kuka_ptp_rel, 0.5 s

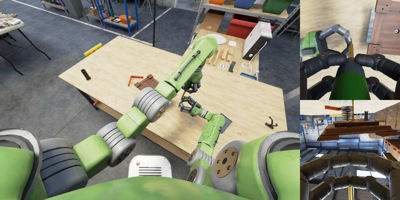R joints 38 -15 38 61 127 -113 -149, 505 -209 154, 57 82 -1, -82 57 0, 0, tips 18 -6 130, 18 6 129, -18 6 130, -18 -7 130. L joints -44 47 46 19 59 -146 -29, 502 -215 293, -1 -2 -100, 68 74 -2, 9, tips 19 13 129, 18 -12 130, -18 -10 130, -18 12 130. Torso joints 705. Base. Camera 104 -2 778, 54 1 -84, 1 -100 0

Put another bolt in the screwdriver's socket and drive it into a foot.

L: PTP_REL {A1 -0.07, A2 0.84, A3 -1.26, A4 0.15, A5 -0.47, A6 0.59, A7 -0.40}
L: GRIP(0.0)
